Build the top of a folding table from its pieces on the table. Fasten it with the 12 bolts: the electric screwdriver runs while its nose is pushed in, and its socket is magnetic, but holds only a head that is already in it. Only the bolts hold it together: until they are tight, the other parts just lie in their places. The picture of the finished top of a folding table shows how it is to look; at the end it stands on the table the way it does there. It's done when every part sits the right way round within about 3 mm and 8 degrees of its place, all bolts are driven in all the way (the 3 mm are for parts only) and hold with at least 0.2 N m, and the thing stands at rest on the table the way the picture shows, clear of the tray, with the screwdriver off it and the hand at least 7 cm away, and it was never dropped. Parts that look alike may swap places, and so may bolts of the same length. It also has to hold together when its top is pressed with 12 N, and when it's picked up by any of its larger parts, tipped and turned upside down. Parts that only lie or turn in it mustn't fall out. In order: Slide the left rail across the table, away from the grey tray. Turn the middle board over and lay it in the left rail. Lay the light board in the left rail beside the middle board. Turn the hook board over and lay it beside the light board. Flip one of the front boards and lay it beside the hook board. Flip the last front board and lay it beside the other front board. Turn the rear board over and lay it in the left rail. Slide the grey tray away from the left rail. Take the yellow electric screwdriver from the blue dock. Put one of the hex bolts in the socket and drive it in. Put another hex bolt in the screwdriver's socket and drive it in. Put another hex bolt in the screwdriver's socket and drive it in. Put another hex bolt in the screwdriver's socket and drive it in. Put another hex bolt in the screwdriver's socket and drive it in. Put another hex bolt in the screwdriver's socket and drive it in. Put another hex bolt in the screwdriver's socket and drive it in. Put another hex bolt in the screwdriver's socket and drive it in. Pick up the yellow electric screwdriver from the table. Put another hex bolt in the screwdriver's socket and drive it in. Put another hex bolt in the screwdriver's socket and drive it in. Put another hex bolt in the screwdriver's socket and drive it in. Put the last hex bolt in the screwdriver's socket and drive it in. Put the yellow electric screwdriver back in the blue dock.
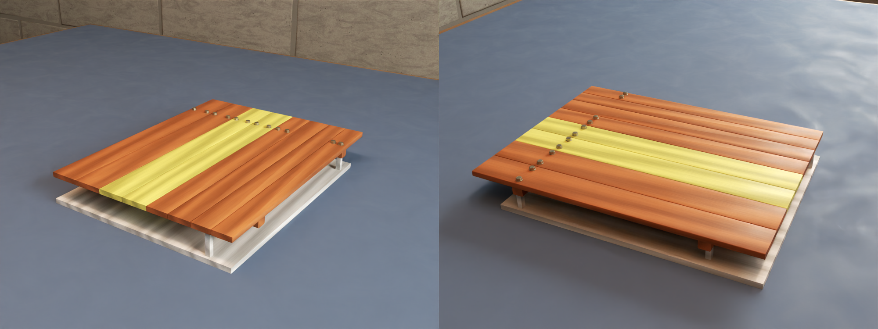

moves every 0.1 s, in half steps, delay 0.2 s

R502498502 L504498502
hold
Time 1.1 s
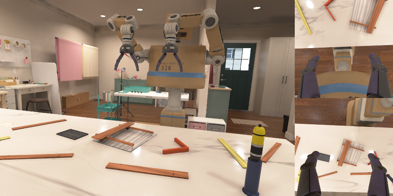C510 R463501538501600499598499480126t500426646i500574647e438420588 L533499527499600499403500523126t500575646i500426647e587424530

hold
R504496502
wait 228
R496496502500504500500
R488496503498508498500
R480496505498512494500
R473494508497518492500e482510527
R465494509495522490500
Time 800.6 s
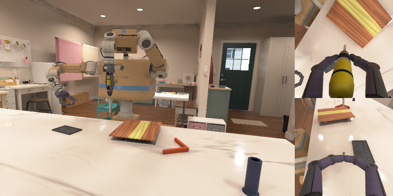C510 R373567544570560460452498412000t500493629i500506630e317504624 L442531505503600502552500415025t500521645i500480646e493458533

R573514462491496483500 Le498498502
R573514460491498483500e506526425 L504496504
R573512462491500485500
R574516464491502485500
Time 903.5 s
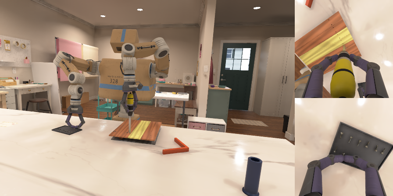C510 R393594513498600491400499507000t500492630i500506630e361491548 L476553483505600498438501422025t500521645i500480646e515470516

hold
hold
hold
L502506504
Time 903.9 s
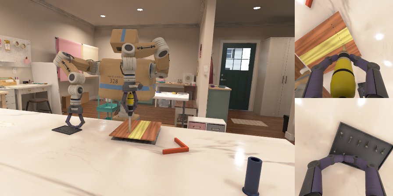C510 R393594513498600491400499507000t500492630i500506630e361491548 L476553483505600498438501422025t500521645i500480646e515470516

hold
hold
L502508504
hold
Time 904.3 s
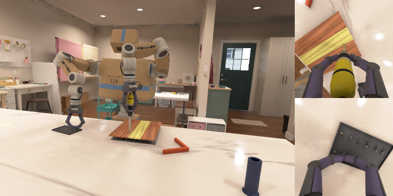C510 R393594513498600491400499507000t500492630i500506630e361491548 L476554483505600498438501422025t500521645i500480646e515470515

hold
hold
hold
hold
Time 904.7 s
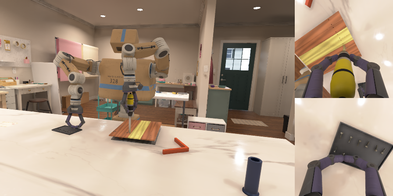C510 R393594513498600491400499507000t500492630i500506630e361491548 L476554483505600498438501422025t500521645i500480646e515471515

hold
hold
hold
hold
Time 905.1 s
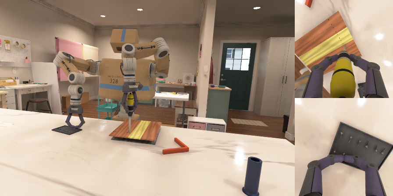C510 R393594513498600491400499507000t500492630i500506630e361491548 L476554483505600498438501422025t500521645i500480646e515471515

hold
Rt500502499
hold
hold
